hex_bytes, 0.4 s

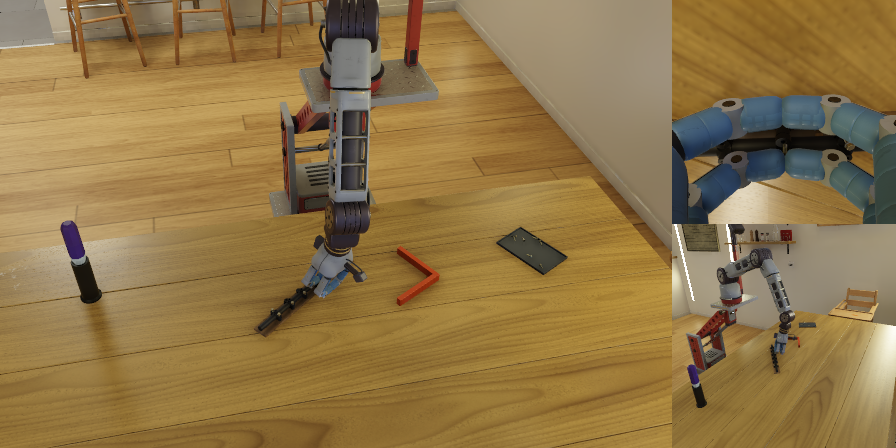R -22 1100 1084, -20 97 17, -64 0 -76, 0, tips 18 -6 129, 18 5 129, -18 7 129, -18 -7 130. Base. Camera 1125, 0 64 76, 100 -1 0

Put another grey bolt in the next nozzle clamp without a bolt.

7F57FB824800800800FF0800800800800800800800800800800800800800800800
